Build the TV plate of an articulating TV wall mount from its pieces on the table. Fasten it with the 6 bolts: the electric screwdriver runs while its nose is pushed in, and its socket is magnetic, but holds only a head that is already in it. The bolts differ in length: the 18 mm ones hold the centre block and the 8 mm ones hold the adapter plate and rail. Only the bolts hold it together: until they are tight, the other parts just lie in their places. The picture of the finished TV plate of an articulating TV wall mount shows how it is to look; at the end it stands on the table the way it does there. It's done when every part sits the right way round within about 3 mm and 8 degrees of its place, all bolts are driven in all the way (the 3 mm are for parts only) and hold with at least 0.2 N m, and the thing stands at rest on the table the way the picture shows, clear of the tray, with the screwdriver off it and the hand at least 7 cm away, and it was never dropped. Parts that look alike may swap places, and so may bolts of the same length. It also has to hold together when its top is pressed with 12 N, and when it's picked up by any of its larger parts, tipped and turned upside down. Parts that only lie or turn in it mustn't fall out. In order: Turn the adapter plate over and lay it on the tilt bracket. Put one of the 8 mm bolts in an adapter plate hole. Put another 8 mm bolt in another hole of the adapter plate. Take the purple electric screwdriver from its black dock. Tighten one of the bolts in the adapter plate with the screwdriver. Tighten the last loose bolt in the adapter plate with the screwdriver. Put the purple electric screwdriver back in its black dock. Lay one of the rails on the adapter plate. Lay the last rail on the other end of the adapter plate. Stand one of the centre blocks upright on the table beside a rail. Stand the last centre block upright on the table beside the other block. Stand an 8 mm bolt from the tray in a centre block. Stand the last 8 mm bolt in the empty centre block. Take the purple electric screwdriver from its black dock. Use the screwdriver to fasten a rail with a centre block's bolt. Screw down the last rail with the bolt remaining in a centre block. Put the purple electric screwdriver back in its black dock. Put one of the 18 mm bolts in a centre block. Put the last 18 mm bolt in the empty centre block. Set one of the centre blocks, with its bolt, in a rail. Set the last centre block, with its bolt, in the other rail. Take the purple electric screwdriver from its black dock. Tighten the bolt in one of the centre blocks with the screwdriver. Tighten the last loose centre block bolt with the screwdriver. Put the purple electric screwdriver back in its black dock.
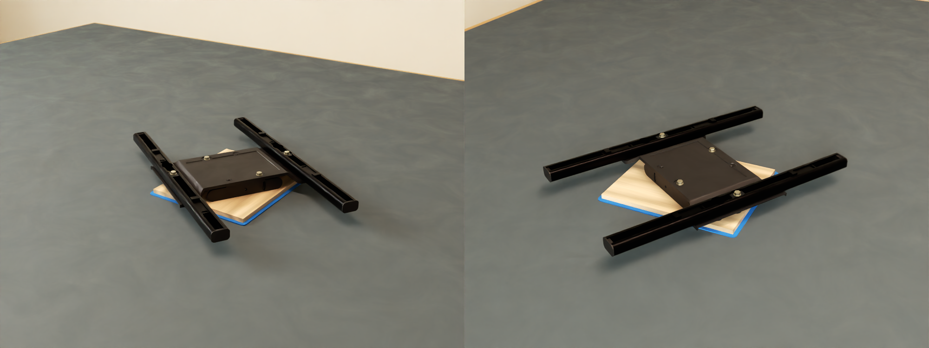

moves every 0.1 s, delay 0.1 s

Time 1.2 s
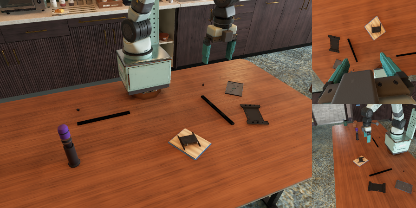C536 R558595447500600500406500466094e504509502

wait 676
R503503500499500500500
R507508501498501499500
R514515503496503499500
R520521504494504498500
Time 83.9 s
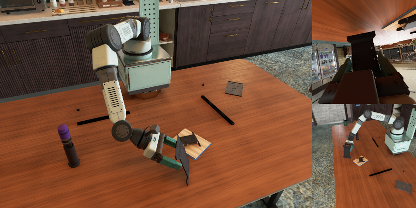C536 R521659383589543484517500598081e453574444

R500500500500500499500
hold
R500501500
R500503500
R500505500
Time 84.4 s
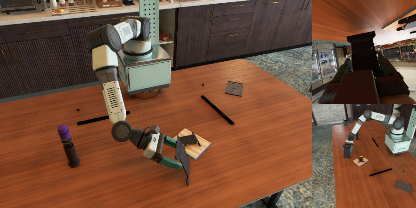C536 R521659383589542484517500598081e452574444

R500505500
R500505500
R500505500
R500505500
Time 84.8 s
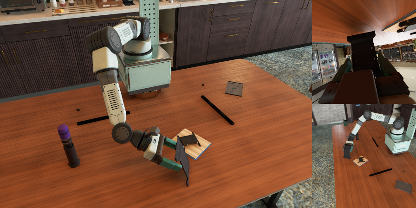C536 R521662383589542484517500598081e453576444

R500505500
R500500500
hold
hold
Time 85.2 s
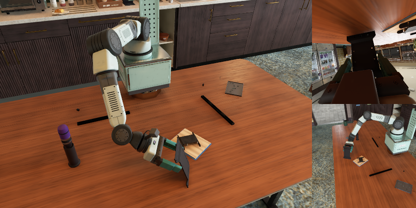C536 R521663383590542484517500599081e452577443

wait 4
R500500500500500500514
R500500500500500500511
hold
hold
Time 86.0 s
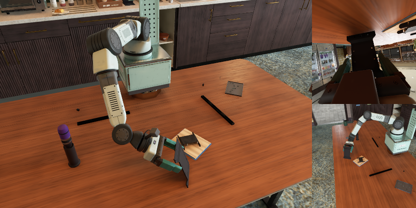C536 R521662383589542484517500598093e453577443

R499500500
R493499502500500501500
R485499503500500502500
R478499504500500503500
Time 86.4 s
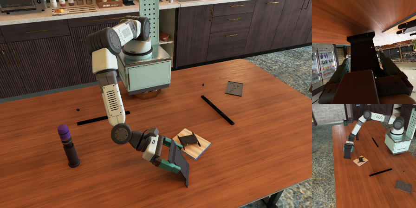C536 R519662383589543484517500598092e452576444

R474500504500500505500
R474505505501500506500
R476510504501500507500
R476515504502500510500
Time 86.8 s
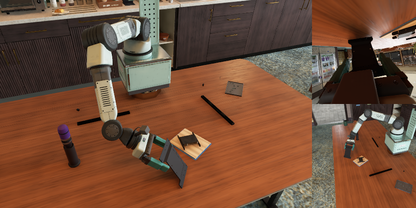C536 R509664385586549485517500598092e449573445

R477517504502500512500
R478520504502500513500
R479522504502500514500
R481523504503500515500
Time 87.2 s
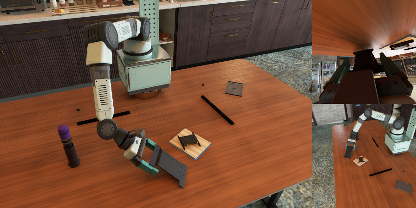C536 R500671387576563486518500598092e450570445

R482524503503500516500
R484522503503500517500
R485518503503500518500
R486512503503500519500
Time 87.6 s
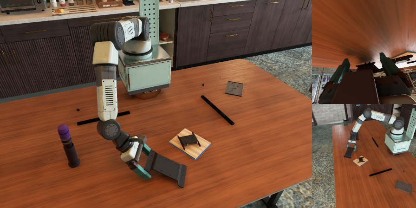C536 R492681388560580489517500598092e457569444

R487508502503500519500
R490504502504500519500
R492503502504500518500
R493501501503500516500
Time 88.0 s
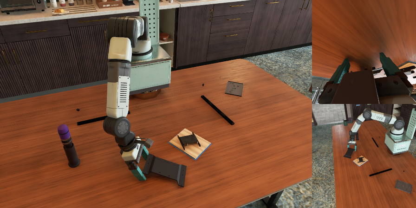C536 R488684389537593493517500598092e470566443

R492501502502500513500
R491500502501500507500
R492500502500500503500
R495500501500500501500
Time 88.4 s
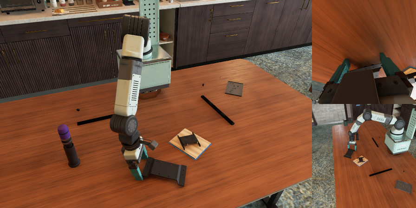C536 R484684389523597496518500598092e481565444

hold
hold
hold
hold
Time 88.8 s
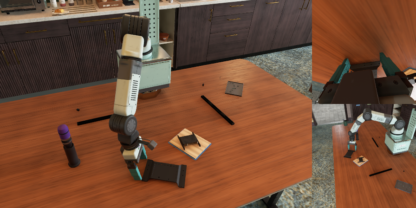C536 R483684390522597496518500598092e481564444

hold
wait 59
R500496500
R500489499
R504483498500500501500
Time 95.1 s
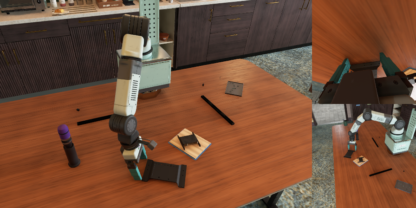C536 R483684390522597496518500598092e481564444

R511481497501500503500
R522481494501500506500
R531483492502500509500
R536485491502500510500
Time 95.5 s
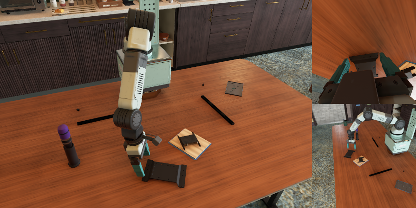C536 R488676388518598496518501598092e488560446

R538486492502500510500
R532491493502501509500
R527498495502501508500
R517505497501500505500
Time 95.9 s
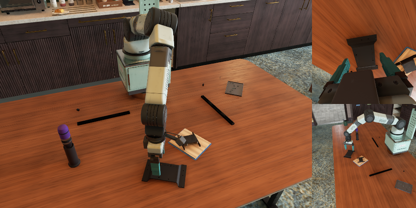C536 R502670385505600499518500598092e505562450

R507509498
R502508499
hold
R500501500
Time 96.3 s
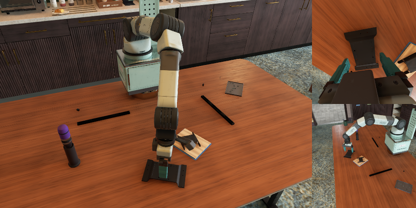C536 R507673384500600500518500598092e509566450

hold
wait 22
R500504500
R500509500500501500500
R500513501
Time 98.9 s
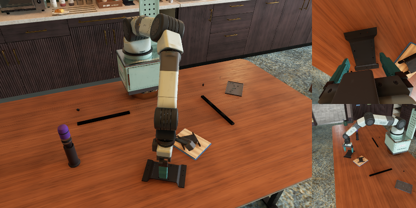C536 R507674384500600500518500598092e509567450

R500514500500501500500
R500515500500501500500
R500515500
R500512500
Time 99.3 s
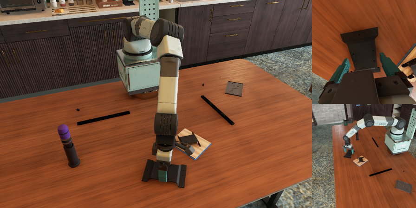C536 R507680384500600500520500598092e509571448

R500511500
R500507499
hold
hold
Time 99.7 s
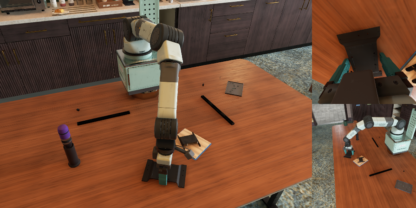C536 R507684384500600500520500598092e509575448

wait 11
R500500500500500500460
R500500500500500500460
R500500500500500500460
R500500500500500500490
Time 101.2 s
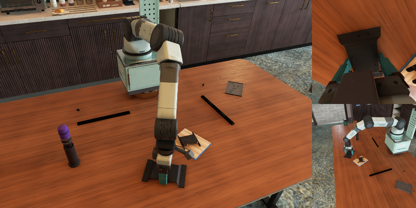C536 R507684384500600500520500598080e509575448

R500500500500500500490
R500500500500500500490
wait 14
R500497500
R500490501
R502484503500503500500
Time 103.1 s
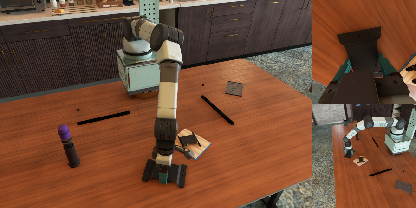C536 R507683384500600500520500598080e509574448

R507479508500507500500
R513480514500511501500
R519482519500515501500
R521486522500518500500
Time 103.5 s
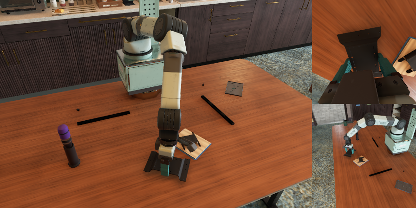C536 R511676388500600500531500595080e512567451

R519488523500518500500
R518491524500518500500
R518493524500518500500
R517495524500518500500
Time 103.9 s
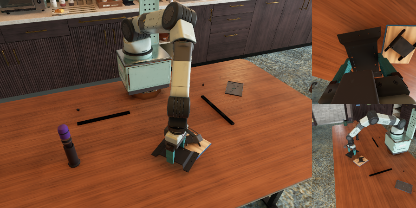C536 R518671398500600499555501584080e520559458

R517497525501518500500
R516499524501518500500
R516500524500518500500
R515500524500518501500
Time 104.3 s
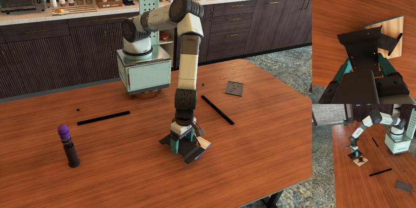C536 R525671408500600500575500567080e527555465

R514500524500518501500
R513500524500518500500
R512500524500518500500
R511502523500517500500
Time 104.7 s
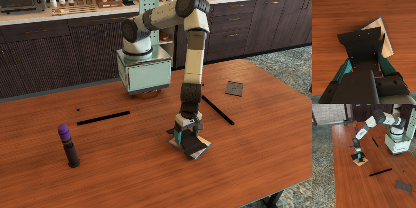C536 R531671418500600500589500545080e534552472

R510506521501515500500
R508510516501511500500
R505512509500506500500
R501510503500502500500
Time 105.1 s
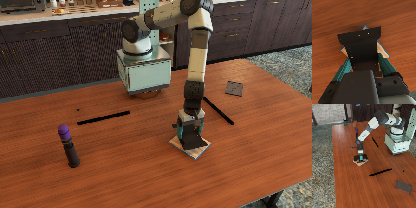C536 R535674426500600500596500527080e539552477

hold
hold
hold
R500500500
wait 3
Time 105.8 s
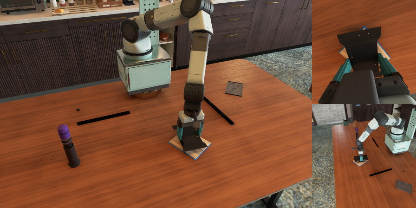C536 R535676426500600500597500526080e539554477

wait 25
R501504499499500500500
R501508498
R500510498
R500509498
R501506499
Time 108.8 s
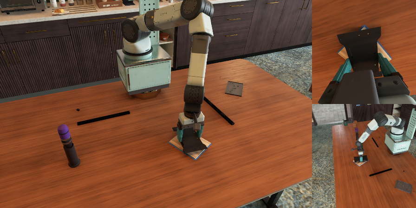C536 R535679425500600500597500526080e539556476

hold
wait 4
R500500500
R500502500
R500503500
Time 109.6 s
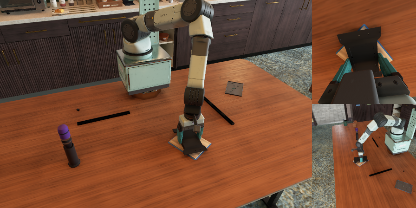C536 R535680425500600499597500526080e540557475

R500503500
R500502500
R500503500
R500503500
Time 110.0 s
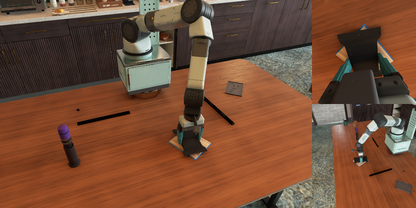C536 R535681425500600500597501526080e540558475

R500500500
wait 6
R500500500500500500514
R500500500500500500512
hold
hold
hold
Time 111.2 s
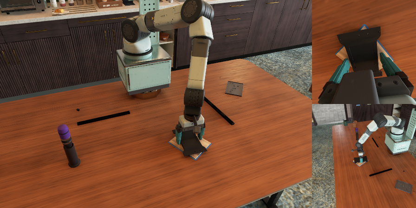C536 R535681425499600500597501526092e540558475

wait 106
R500499500
R500493500
R501486501500499500500
R506482503500494500500
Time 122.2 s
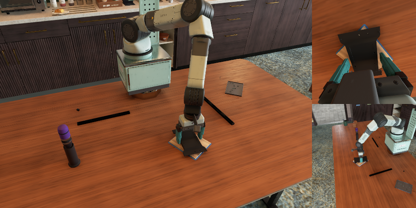C536 R535679425500600499597501526092e540557475

R512482505500488500496
R517486506500483500500
R519490508500481500494
R520492509500480500500
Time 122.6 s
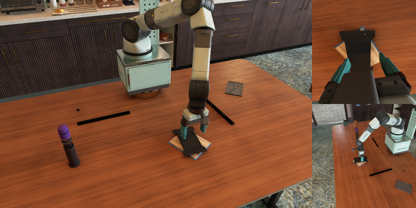C536 R541673427500600499590501543086e540552479

R519492509500480500500
R520491509500480500500
R520492509501481500496
R520492509501481500500
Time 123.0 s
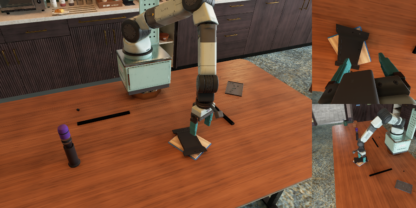C536 R549670431500600499574501567082e541549483

R518493509500481500500
R518493509500480500500
R518493509500480500496
R519494510500480500500
